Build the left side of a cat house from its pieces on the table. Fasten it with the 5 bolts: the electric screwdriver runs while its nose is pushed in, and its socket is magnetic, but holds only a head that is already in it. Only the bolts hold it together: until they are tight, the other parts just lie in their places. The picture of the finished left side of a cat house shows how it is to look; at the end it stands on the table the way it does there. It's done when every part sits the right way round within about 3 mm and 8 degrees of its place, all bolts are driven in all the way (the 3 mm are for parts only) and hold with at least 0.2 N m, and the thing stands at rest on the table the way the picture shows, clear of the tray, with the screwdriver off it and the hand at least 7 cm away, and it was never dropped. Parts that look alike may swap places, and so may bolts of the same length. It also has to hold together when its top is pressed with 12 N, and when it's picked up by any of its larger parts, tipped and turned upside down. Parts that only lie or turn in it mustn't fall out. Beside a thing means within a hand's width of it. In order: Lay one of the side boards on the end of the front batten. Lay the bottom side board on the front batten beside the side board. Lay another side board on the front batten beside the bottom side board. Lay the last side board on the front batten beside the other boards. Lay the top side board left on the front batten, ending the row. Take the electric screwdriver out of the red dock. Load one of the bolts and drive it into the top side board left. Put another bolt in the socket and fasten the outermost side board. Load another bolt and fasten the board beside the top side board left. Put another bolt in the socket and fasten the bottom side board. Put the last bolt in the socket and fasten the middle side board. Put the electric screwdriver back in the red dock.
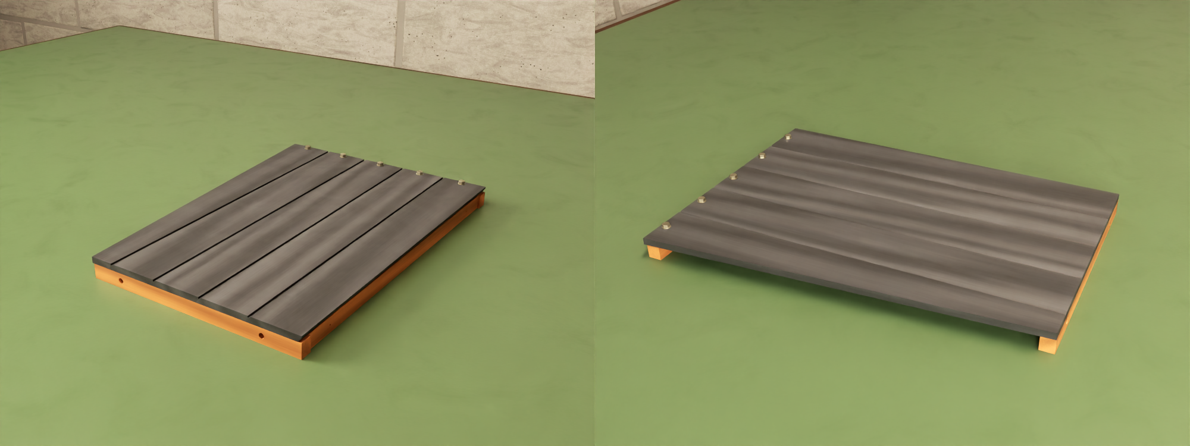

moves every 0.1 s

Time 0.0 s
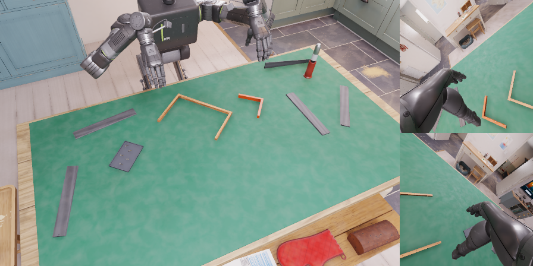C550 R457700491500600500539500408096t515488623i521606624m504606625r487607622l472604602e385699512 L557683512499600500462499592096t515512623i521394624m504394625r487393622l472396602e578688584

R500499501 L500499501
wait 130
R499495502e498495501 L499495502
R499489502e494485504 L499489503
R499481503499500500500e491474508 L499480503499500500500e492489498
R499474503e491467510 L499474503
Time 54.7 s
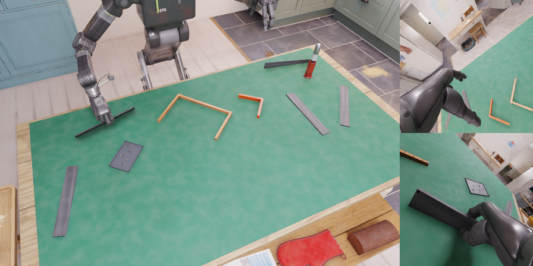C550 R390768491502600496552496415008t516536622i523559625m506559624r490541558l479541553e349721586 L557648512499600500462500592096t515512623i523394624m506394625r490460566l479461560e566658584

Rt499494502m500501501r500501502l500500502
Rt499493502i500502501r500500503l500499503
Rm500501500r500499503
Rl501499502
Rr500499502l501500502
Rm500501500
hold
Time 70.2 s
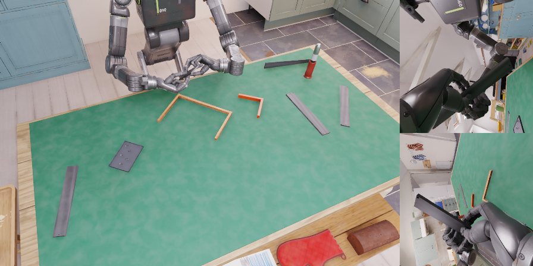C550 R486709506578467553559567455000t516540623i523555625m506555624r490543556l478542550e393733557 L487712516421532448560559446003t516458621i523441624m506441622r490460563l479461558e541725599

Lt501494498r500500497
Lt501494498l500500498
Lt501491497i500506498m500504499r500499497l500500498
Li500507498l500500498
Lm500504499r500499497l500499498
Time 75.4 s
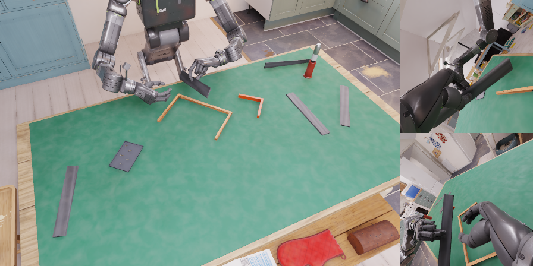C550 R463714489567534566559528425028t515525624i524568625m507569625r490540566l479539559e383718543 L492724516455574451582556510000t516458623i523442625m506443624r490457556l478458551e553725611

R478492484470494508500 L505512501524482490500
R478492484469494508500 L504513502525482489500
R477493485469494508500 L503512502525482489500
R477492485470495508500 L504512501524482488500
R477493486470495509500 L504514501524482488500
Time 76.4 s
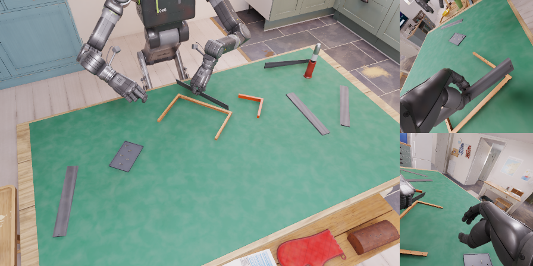C550 R439711471539592507574473439028t515525624i524568625m507569625r490540566l479539559e369709542 L498744518506598519562481576000t516458623i523442625m507443624r490457556l478458551e551712591

R493497496490499503500 L501519498516490491500
L501517499510494494500
R500499501499500500500 L501516501504497497500
L501514502
L501512502
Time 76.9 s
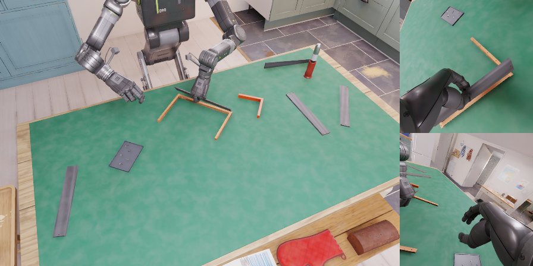C550 R437711469536593498576470442028t515525624i524568625m507569625r490540566l479539559e368709543 L499753518513593536552463577000t516458623i523442625m507443624r490457556l478458551e545711586

L501509502
L500505501i499508497
L500501501
hold
hold
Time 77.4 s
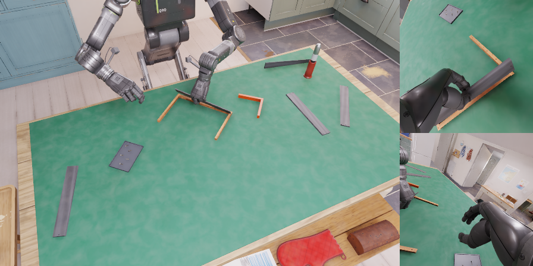C550 R437711469536593499576470442028t515525624i524568625m507569625r490540566l479539559e368709543 L499756518513593535552463577000t516458623i523442625m507443624r490457556l478458551e545712587

Lm499508496
hold
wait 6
Lt502486494
hold
hold
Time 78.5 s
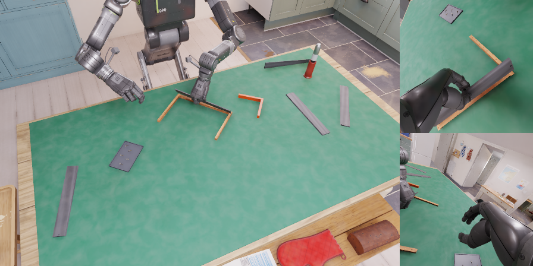C550 R437711469536593499576470442028t515525624i524568625m507569625r490540566l479539559e368709543 L499756518513593535552463577000t516458623i523442625m507443624r490457556l478458551e545712587

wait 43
Lm499509495
hold
hold
Lm499508496
hold
hold
hold
hold
hold
hold
Lt501486494
hold
hold
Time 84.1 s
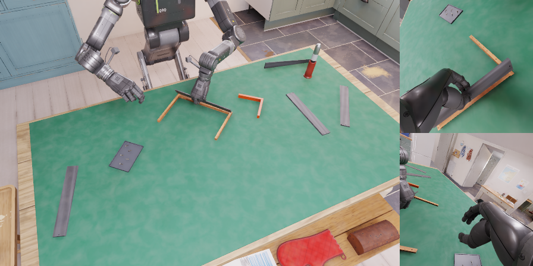C550 R437711469536593499576470442028t515525624i524568625m507569625r490540566l479539559e368709543 L499756518513593535552463577000t516458623i523442625m506444624r490457556l478458551e545712587

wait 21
L500500501500499499500
L499503501501498496500
L499506501501497494500
L499506500501498495500
L499505501
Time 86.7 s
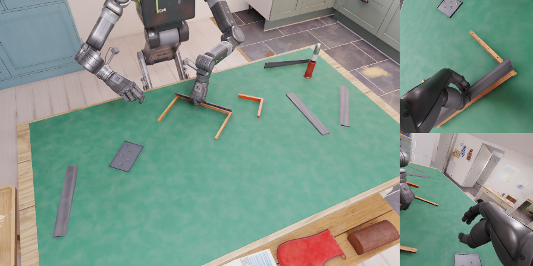C550 R437711469536593499576470442028t515525624i524568625m507569625r490540566l479539559e368709543 L499759518517591537547459578000t516458623i523442625m506444624r490457556l478458551e543712586

L499503501
L500503502
hold
Lt501486494
Lm500508496
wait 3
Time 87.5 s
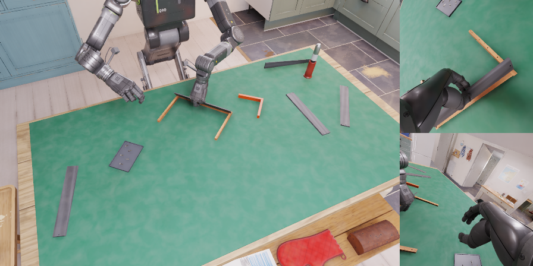C550 R437711469536593499576470442028t515525624i524568625m507569625r490540566l479539559e368709543 L498760518517591537547459578000t516458623i523442625m506444624r490457556l478458551e543712586

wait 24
L501498500500501500500
L502498500500502500500
hold
L501499501t501490496i499505498m500505497
Lt500497499i500502499m500502499
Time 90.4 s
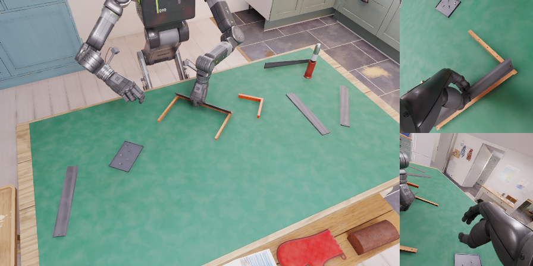C550 R437711469536593499576470442028t515525624i524568625m507569625r490540566l479539559e368709543 L499760518518591537548459577001t516458623i523442625m506443624r490457556l478458551e543712586

Lt500501500i500499500m500499500
Lt500501500i500499500m500499500
Lt500502500i500498500m500498500
Lt500502500i500498500m500498500
Lt500508500i500494500m500494500r500501502l500501501
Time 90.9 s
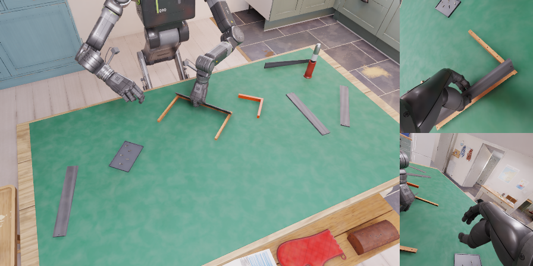C550 R437711469536593499576470442028t515525624i524568625m507569625r490540566l479539559e368709543 L499760518518591537548459577007t516461623i524439625m506440624r490458556l478458551e543712586

Lt499510501i500493500m500492501r500501504l501502503
Lt499509501l501502506
Lt499506501r500501506l501501503
L500500500l500500502
L498504497499500500500r500501505l500500502
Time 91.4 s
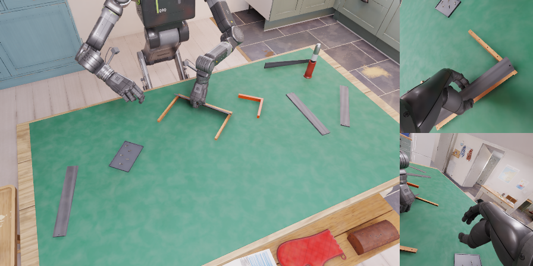C550 R437711469536593499576470442028t515525624i524568625m507569625r490540566l479539559e368709543 L499760517518591537548459577025t515472624i524433625m506433625r490460563l478460556e543712586

L496508494499500499500t500501500r500500502
L496508493r500500502
L497506494499500499500l500500502
L497504495499500499500
L497503496499500499500
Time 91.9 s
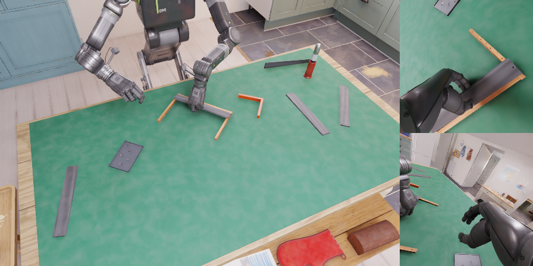C550 R437711469536593499576470442028t515525624i524568625m507569625r490540566l479539559e368709543 L497764514520591536547459578025t515473624i524433625m506433625r490460566l478460559e539712584

L497501495499500499500l501501501
L498499494
L507498493
L517498492
L524498491
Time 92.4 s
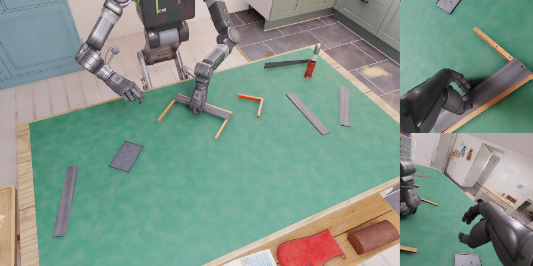C550 R437711469536593499576470442028t515525624i524568625m507569625r490540566l479539559e368709543 L500764510520591536547459578025t515473624i524433625m506433625r490460566l479461560e537710582

L525498490
L524499490
L523500490
L523499489
L521498490
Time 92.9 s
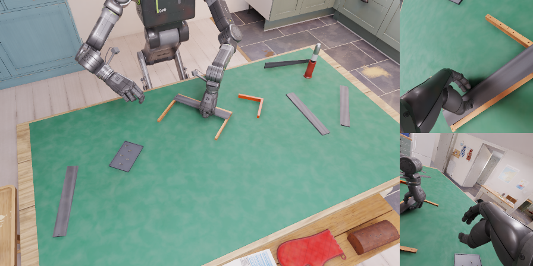C550 R437711469536593499576470442028t515525624i524568625m507569625r490540566l479539559e368709543 L511764504520591536547459578025t515473624i524433625m506433625r490460566l479461560e539707580

L515498496
L508498502
L504499506
L502499506
hold
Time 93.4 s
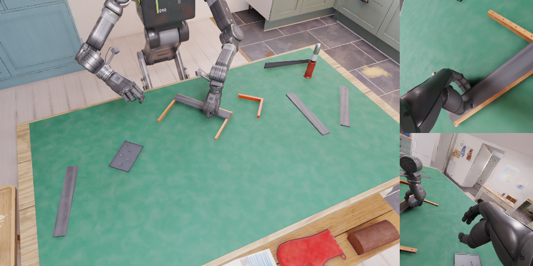C550 R437711469536593499576470442028t515525624i524568625m507569625r490540566l479539559e368709543 L515764504520591535547459578025t515473624i524433625m506433625r490460566l479461560e541706580

hold
L501499501
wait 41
L501498502
L502498504
L503498505
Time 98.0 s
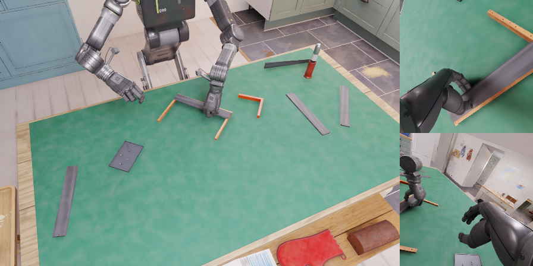C550 R437711469536593499576470442028t515525624i524568625m507569625r490540566l479539559e368709543 L515764505520591535547459578025t515473624i524433625m506433625r490460566l479461560e542706581

L502499505
L502499504
L502499504
L502499504
L501499504
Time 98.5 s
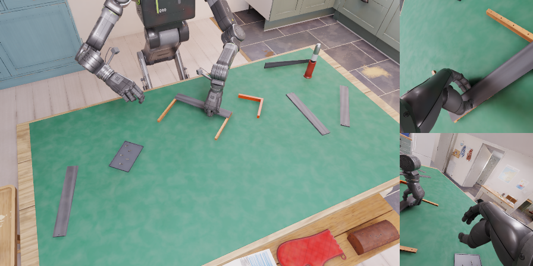C550 R437711469536593499576470442028t515525624i524568625m507569625r490540566l479539559e368709543 L516764506520591535547459578025t515473624i524432625m506433625r490460566l479461560e543707582

L502499504i500501500
L502499505
hold
hold
hold
hold
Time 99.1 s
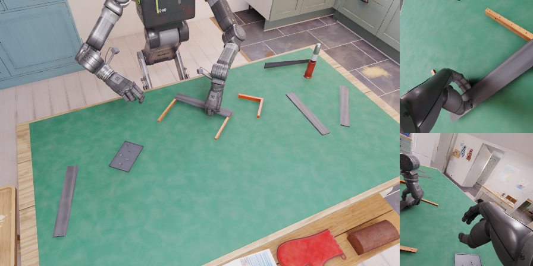C550 R437711469536593499576470442028t515525624i524568625m507569625r490540566l479539559e368709543 L516764508520591535547459578025t515473624i524433625m506433625r490460566l479461560e544708583

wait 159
R499499501500501500500
R495501499501505500500 L501496500
R489505497502511501500t500499500i500501500 L500491499499500500500
R482510494504519501500 L500483499498499501500
R476514492505525501500t500498500i500502500m500501500 L501474501496497503500e513494503
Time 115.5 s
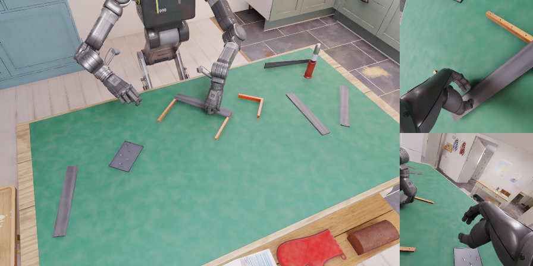C550 R432714467535594497567472431029t515525624i524569625m507569625r490540566l479539559e365709545 L516761507520592534547460579025t515473624i524433625m506433625r490460566l479461560e545707583

R472516490506529501500t500499500 L506462504493495505500
R471517489507530502500t500499500m500502500 L514456508491494506500
R471517488507530502500t500499500i500501500 L523455511490493507500
R471519488507531502500t500498500i500501500 L530458513489493508500
R472520489507531503500i500501500 L537461514489493509500
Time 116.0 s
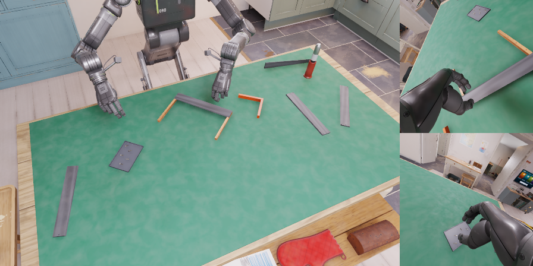C550 R417723461530595491523484404033t515523624i524571625m507571625r490540566l479539559e361712551 L524740509507598521542478588025t515473624i524433625m506433625r490460566l479461560e559705592

R474519490507530503500i500501500m500501500 L541466515489493508500
R474519489507531503500i500501500 L546472518489493508500
R474519489507531503500t500499500i500502500m500502500 L546477520490493508500
R474518488507531503500 L547478521490493507500
R473517488507530503500t500498500 L546477521490494507500
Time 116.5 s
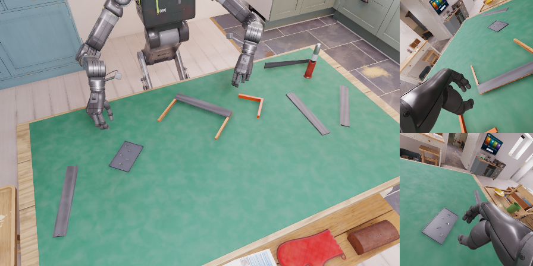C550 R403734454521597490471496404036t515522624i524573625m507573625r490540566l479539559e365715550 L545726517492600502532501595025t515473624i524433625m506433625r490460566l479461560e573705611

R473517488507530503500 L548478521490494507500
R472518489507531503500t500498500i500501500m500501500 L550478521490494507500
R473519489507531503500 L549478521491494507500
R474518489507530504500t500498500i500502500m500502500 L547478521491494507500
R474518489507530504500i500501500 L543480519491494507500
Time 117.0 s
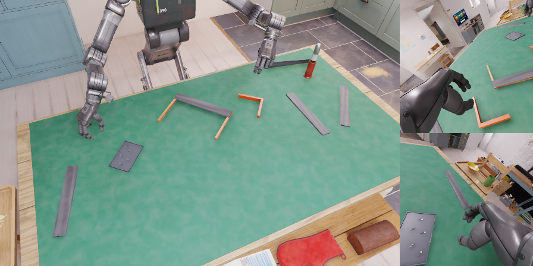C550 R388743449512599493427504432040t515519624i524574625m507574625r490540566l479539559e375714543 L569715526480597484520520596025t515473624i524433625m506433625r490460566l479461560e580703629

R473517489508530504500i500501500 L538482516491494506500
R473516489507529503500i500501500 L527487512494496504500
R476513490506525503500 L517491507496497502500
R482511493505519502500 L507496504
R489506496503512502500
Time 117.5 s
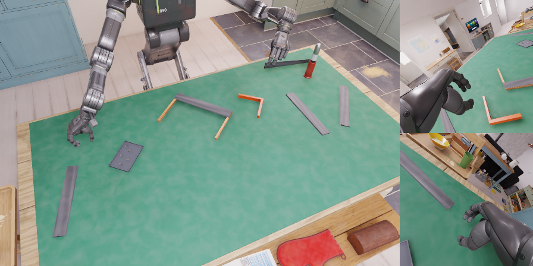C550 R375751444506600501404506472042t514518624i524576625m507575625r490540566l479539559e388705531 L582709530475593473512531594025t515473624i524433625m506433625r490460566l479461560e582701637

R495503499 L499498501
hold
R500499501500500500500
hold
hold
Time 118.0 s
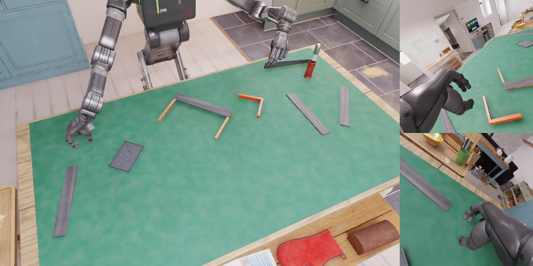C550 R374752443505600502403505477042t514518624i524576625m507575625r490540566l479539559e390702529 L582709530476593473512531594025t515473624i524433625m506433625r490460566l479461560e582701637

hold
B501499500
B508496500
B520490499
B532483498
R499504495 B543478497
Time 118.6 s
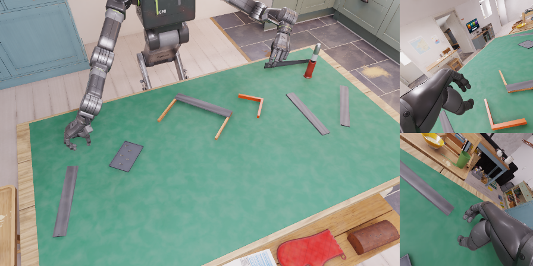C550 R373751437505600501403505477042t514518624i524576625m507575625r490540566l479539559e389702521 L582709523476593472512531594025t515473624i524433625m506433625r490460566l479461560e581701628

B551473497
B556471497
B558469497
B557470497
B553472497
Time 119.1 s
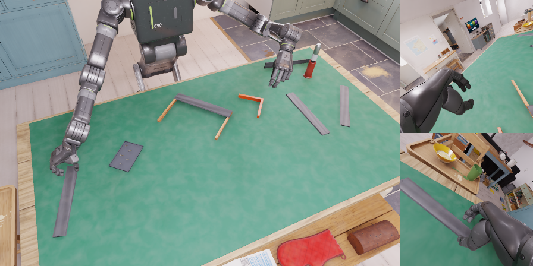C550 R368752405505600502403505478042t514518624i524576625m507575625r490540566l479539559e385702490 L577709489475593473514531594025t515473624i524433625m506433625r490460566l479461560e579701595

B546477498
B536482498
B525487499
B512494499
hold
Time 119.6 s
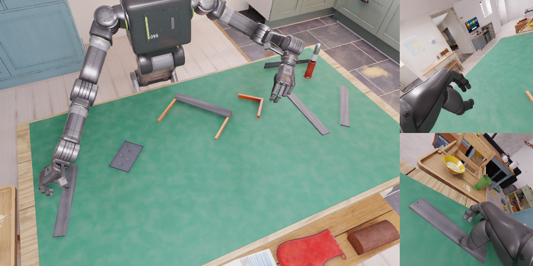C550 R365753386505600502403505478042t515518624i524576625m507575625r490540566l479539559e383703473 L575709469475593474514530594025t515473624i524433625m506433625r490460566l479461560e577701577

hold
hold
hold
hold
hold
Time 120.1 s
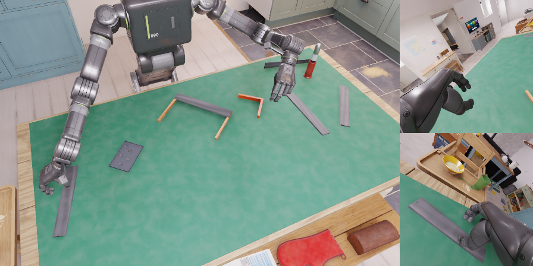C550 R365752387505600502403505478042t515518624i524576625m507575625r490540566l479539559e383702472 L575709470475593474514531594025t515473624i524433625m506433625r490460566l479461560e577701576

hold
hold
hold
hold
hold
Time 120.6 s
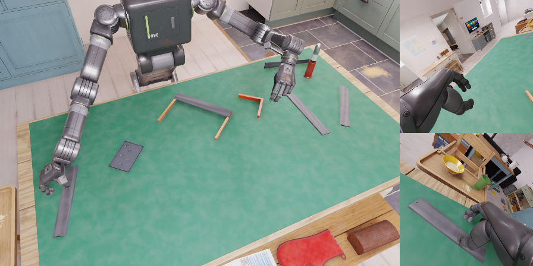C550 R365752387505600501402505478042t515518624i524576625m507575625r490540566l479539559e383702472 L575709470475593473514531594025t515473624i524433625m506433625r490460566l479461560e577701576

hold
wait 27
R500501501
R502507501
R503515502
R505521502500499500500
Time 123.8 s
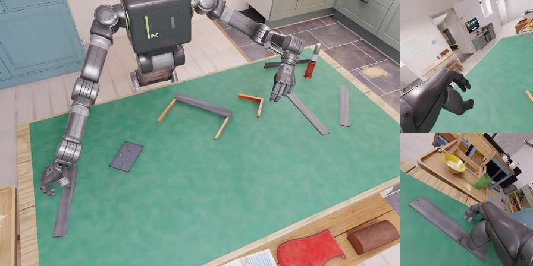C550 R366755387505600502403505478042t515518624i524576625m507575625r490540566l479539559e384703472 L575709470475593473514531594025t515473624i524433625m506433625r490460566l479461560e577701576

R505524502
R504521501
R501516501
R500510500499500501500
R499506500
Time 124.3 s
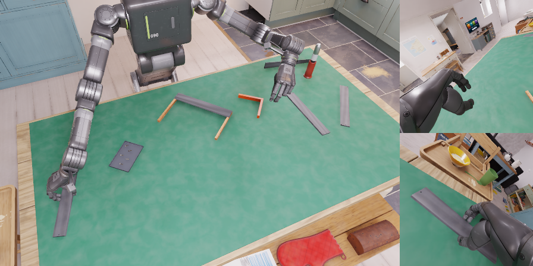C550 R368765387504600502403505478042t515518624i524576625m507575625r490540566l479539559e387704472 L575709470475593473514531594025t515473624i524433625m506433625r490460566l479461560e577701576

R500502500
hold
hold
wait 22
R500500502
R500502502500500499500
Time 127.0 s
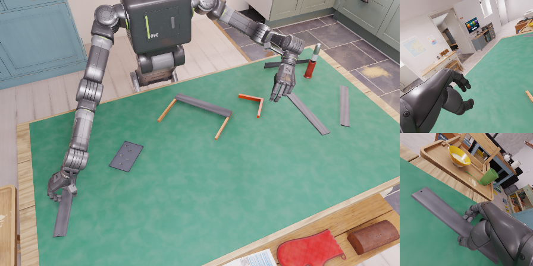C550 R368766387504600501403504477042t515518624i524576625m507575625r490540566l479539559e388704472 L575709470475593473514531594025t515473624i524433625m506433625r490460566l479461560e577701576

R499503502
R499502501
R499503501
R499503501m499501500
hold
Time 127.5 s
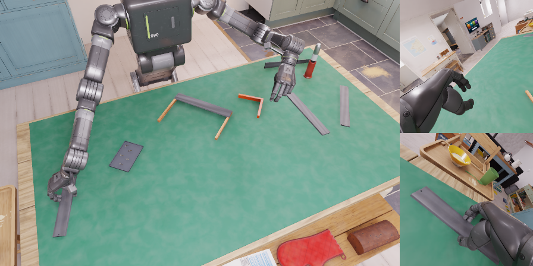C550 R368766387504600501403504478041t515518624i524575625m507575625r490540566l479539559e388704472 L575709470475593473514531594025t515473624i524433625m506433625r490460566l479461560e577701576

R498502501m499502501
hold
R499503501i500502501
hold
Rm501501500
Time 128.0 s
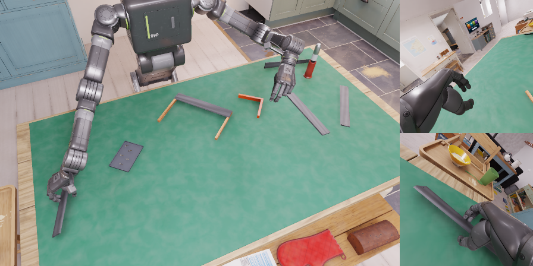C550 R367767387504600501403504478043t515518624i524577626m506577626r490540566l479539559e388703472 L575709470475593473514531594025t515473624i524433625m506433625r490460566l479461560e577701576

R500501501
Rm501499500
Ri500499499
hold
Rm500499500e504503501
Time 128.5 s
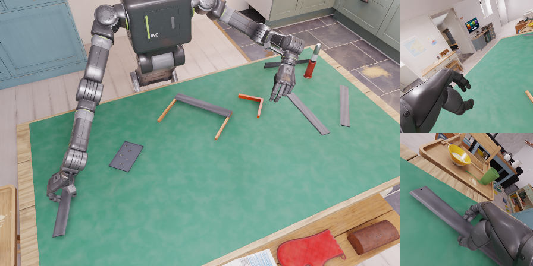C550 R367767387504600501403504478043t515518624i524576625m507576625r490540566l479539559e388703472 L575709470475593473514531594025t515473624i524433625m506433625r490460566l479461560e577701576

Ri501499500m500499500
R501502501
hold
hold
Rm499499500
